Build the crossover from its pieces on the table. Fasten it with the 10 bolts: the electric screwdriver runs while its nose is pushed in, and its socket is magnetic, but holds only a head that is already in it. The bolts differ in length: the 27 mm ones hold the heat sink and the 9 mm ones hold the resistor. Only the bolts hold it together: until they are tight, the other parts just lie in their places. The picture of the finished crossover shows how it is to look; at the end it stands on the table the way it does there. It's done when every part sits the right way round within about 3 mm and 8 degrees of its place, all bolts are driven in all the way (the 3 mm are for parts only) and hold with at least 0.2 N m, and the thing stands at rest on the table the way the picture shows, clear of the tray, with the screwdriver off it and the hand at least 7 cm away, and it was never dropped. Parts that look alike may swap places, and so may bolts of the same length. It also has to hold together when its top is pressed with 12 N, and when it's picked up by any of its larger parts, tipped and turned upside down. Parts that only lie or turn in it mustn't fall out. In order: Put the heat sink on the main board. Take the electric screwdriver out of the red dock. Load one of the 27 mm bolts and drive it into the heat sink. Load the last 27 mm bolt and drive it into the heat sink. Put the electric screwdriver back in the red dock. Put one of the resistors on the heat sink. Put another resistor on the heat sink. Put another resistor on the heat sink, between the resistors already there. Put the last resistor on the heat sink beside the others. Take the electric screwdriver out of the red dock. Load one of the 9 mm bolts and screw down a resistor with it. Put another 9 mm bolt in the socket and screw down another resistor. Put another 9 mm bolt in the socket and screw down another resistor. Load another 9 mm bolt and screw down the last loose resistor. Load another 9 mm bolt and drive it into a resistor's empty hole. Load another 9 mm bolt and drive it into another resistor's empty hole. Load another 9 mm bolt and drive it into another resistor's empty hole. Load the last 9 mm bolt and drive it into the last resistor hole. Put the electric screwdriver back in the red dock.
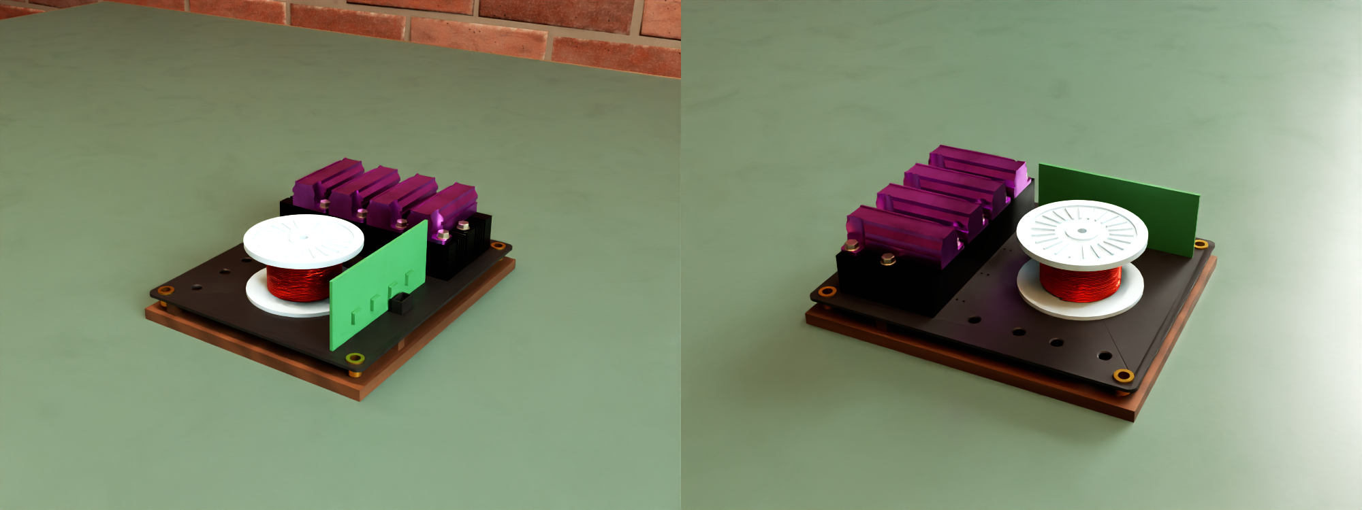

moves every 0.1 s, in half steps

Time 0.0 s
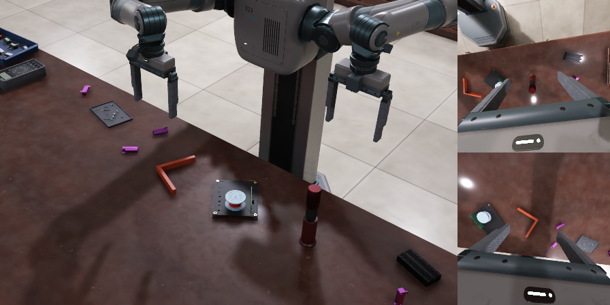C537 R450743625500600501423500563128e422697703 L581724575500600500577500437128e644663632

R500498504 L500498504
hold
R501498503
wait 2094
L501496503
hold
L501494503499500502500
L503494504
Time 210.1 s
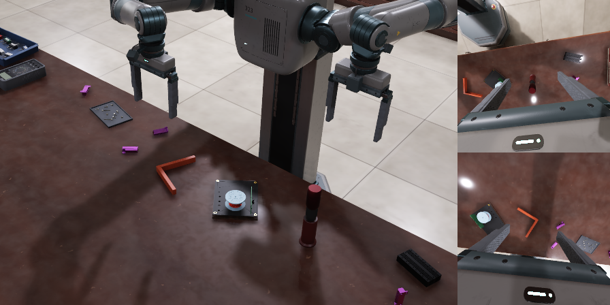C537 R450743624500600501423499563128e423697702 L581724575500600500578500437128e644663632

L503492502496502503500
L505490503496502503500
L505488503495502504500
L507486504497502505500
L510486503496504507500
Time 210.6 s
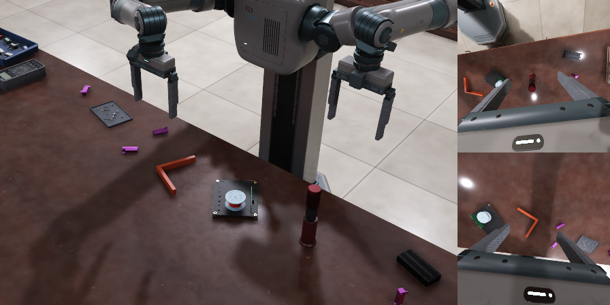C537 R450743624500600501423500563128e423697702 L582722574497600498577501436128e647664633

L510484503496504507500
L510484503493504508500
L510482503493504508500
L510480503492506509500
L511480504492506509500
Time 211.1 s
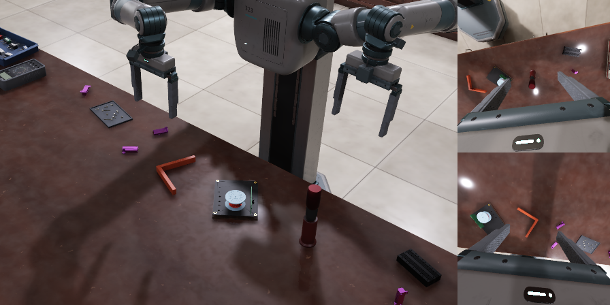C537 R450743624500600501423500563128e423697702 L584719574491599494574503433128e652668635

L511478504492506509500
L511478504491506511500
L510476503490508513500
L510476503490508513500e526528510
L510476503489508512500
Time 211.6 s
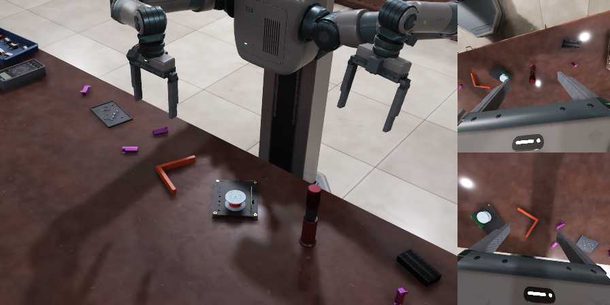C537 R450743624500600501423500563128e423697703 L587715574482598488570504429128e659675638

L509474505488510514500
L506474506488510514500
L504474505487510515500
L503472504485512514500e521542503
L500472504484512516500
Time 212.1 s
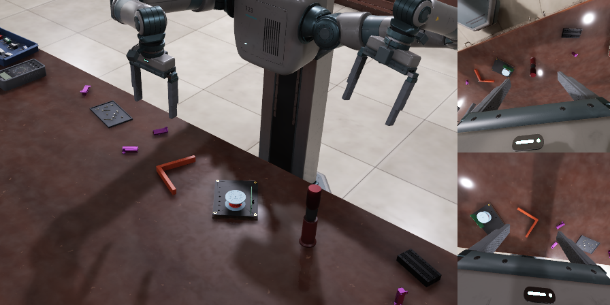C537 R450743624500600501423500563128e423697702 L588710575470594480565505424128e665684639

L498470503484514516500
L495470502481514517500e514552496
L489468499479514518500
L477470492475512520500e508556491
L455474474468512524500
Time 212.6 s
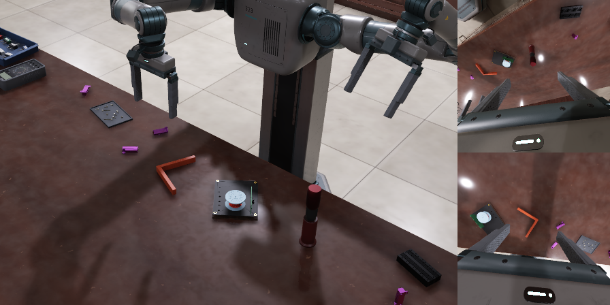C537 R450743624500600501423500563128e423697702 L587704574456585471556501417128e668696638

L432488453464508523500e496548482
L417506439465502522500e494534485
L415520436469498519500e495514493
L416532441472498517500e495510493
L419540448475498516500e494504494
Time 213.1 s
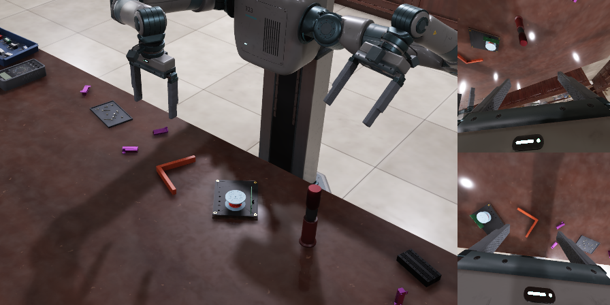C537 R450743625500600501423499563128e423697703 L571706562444569454555489417128e667702636

L422546456475500516500e496500495
L423552466478504515500e496496495
L425554478478508515500e497490498
L429560492477512512500e497484498
L434564504476516510500e497478501
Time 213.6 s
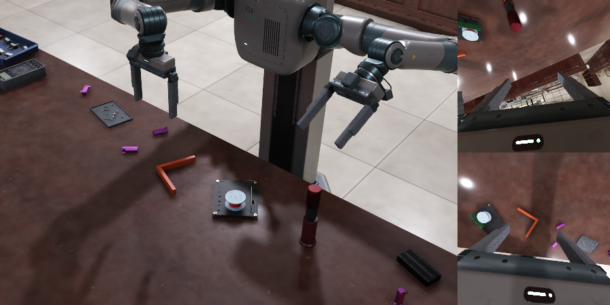C537 R450743624500600501423499563128e423697702 L554717554436554446554481418128e667700636

L443564516476520505500e496468503
L454564525472526500500e496462507
L468554528465530496500e496458511
L482534524451534493500e500462516
L495500518435538493500
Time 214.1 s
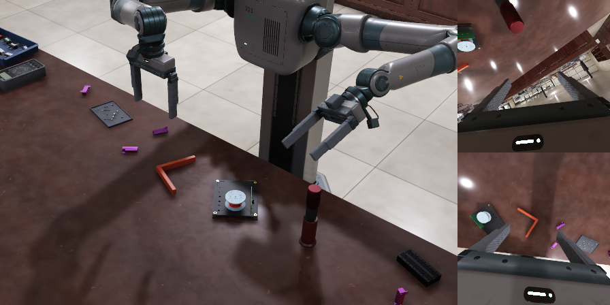C537 R450743624500600501423499563128e423697702 L545729557426542447538461416128e666692638

L499468511420540496500
L495444509417540501500
L488436514419536505500
L478436522424534505500e510562490
L471440532425532506500
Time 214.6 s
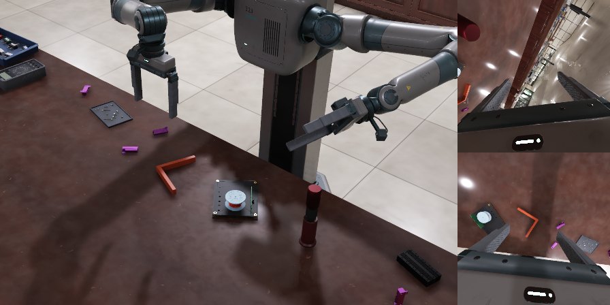C537 R450743624500600501423500563128e423697702 L543720559412513454517418445128e670697641

L464446544427534507500
L461456554428534505500e489568475
L458464562426534504500
L457474572427536503500
L456482578428536501500
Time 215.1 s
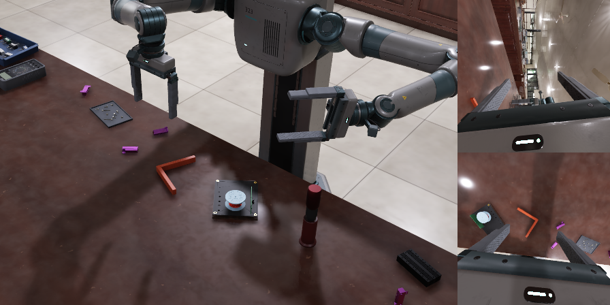C537 R450743624500600501423499563128e423697702 L534711570403491477511401493128e668710636

L455494585429538499500
L455506587428538498500e465548460
L457516588429540496500e459542459
Re502500497 L459524589429540496500e457530458
L462536589431542496500
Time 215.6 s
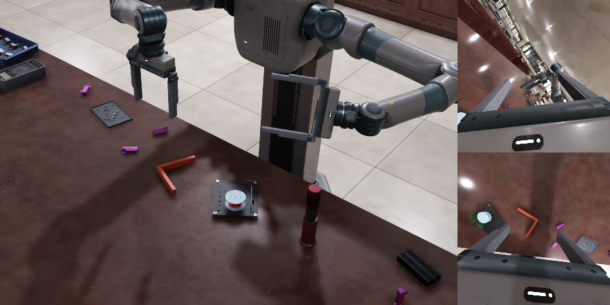C537 R450742624500600500423500563128e422696703 L525712587401489511514409540128e662718629

L463544590428544494500e450520454
L463548594420548492500
L467560587420550487500e439500450
L477568574425548486500e441496453
L487568555433542485500e446488458
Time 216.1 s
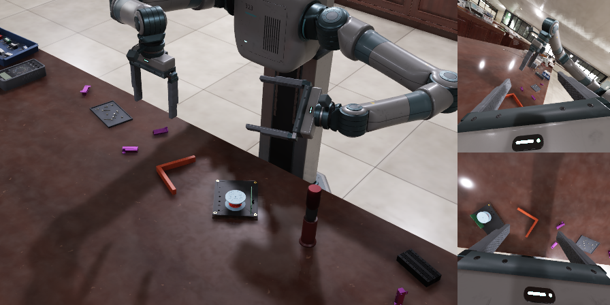C537 R450743624500600501423500563128e422696702 L518723603410509542528438574128e652720620

L496570544435542484500e448486462
L503568531438540484500e449480464
L507564520442540481500
L514564508443538479500e450470470
Re506508497 L521560496447536477500
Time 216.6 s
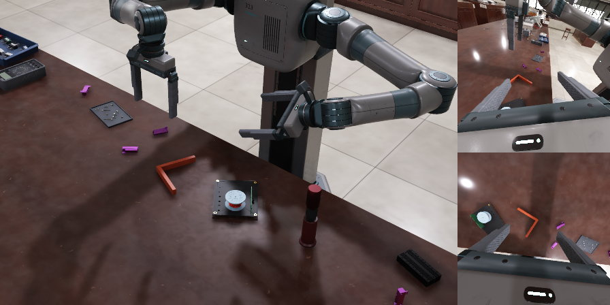C537 R450743624500600501423499563128e422696703 L519739609428542555546470584128e642717613

L527552485448532475500e458460476
Re509512496 L532548476452530475500
L538534466455526474500e468448487
L543532460457522474500
L547520453458518472500e478446494
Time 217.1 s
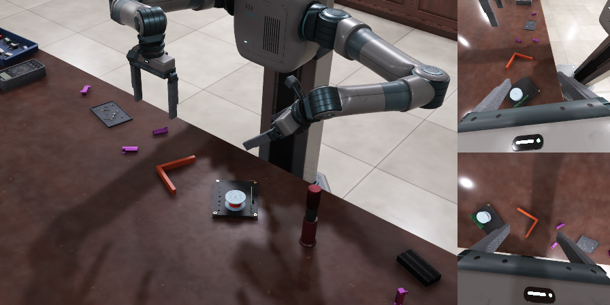C537 R450743624500600501423499563128e422697702 L525749604449571549561489579128e635710609

Re505498498 L552512449460516473500
L552506449465512473500e483456497
L552500449469508473500
L552496449471506474500e488462500
L552494449474504476500
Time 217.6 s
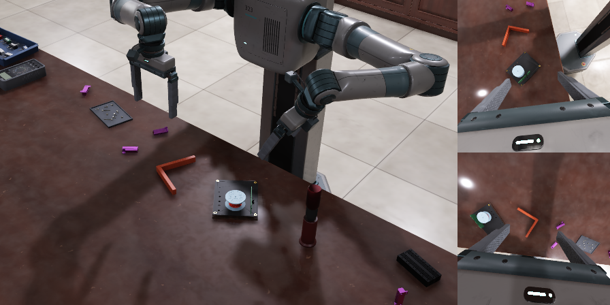C537 R450743624500600501423499563128e423696702 L537751592469590532566497575128e633701609

L553488452476502477500e494468503
L552486453478500478500
L550482457477500480500e497470505
L548482460479500481500
L546480464482498483500e497474505
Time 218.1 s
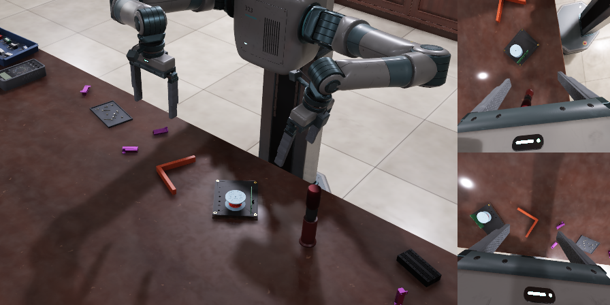C537 R450743624500600501423499563128e423697702 L548748582483597516566499575128e633695611

L544480467484498484500
L540480470486496485500
L535480474487496486500e496482503
L533482477489496487500
L529482482490498490500
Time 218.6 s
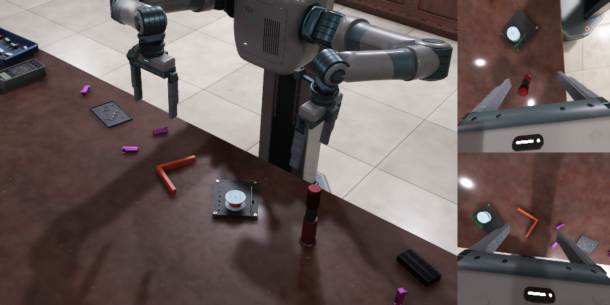C537 R450743624500600501423499563128e423697702 L556744575493600506564500577128e634691612

L525484484490498490500
L523486488492498491500e496486503
L519488490
L513490493496498495500
L509492496
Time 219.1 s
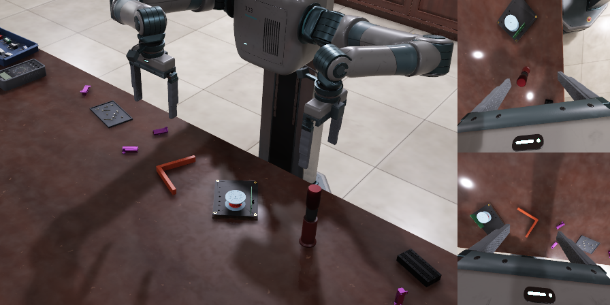C537 R450743624500600501423500563128e423697702 L561742571499600501563500577128e634689613

hold
L502496501498500499500
hold
hold
hold
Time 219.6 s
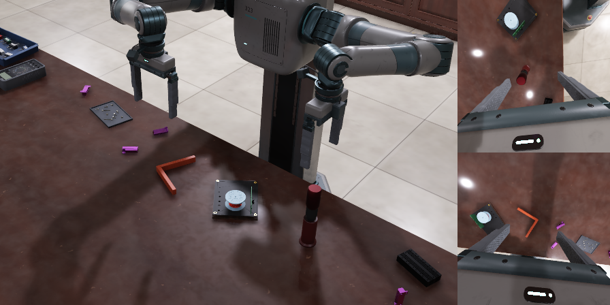C537 R450743624500600501423499563128e423697702 L561742571500600500563500578128e634689613

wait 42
L501498503500500500460
L508502498500502500460
L518510492500504500460
L536524481500506500473
L553538470500508500500
